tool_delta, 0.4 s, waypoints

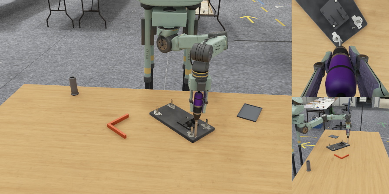R 216 620 991, 1 100 -3, 100 -1 0, 36. Base. Camera 788, 0 50 87, 100 1 0

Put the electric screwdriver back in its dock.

R570505509504446499485
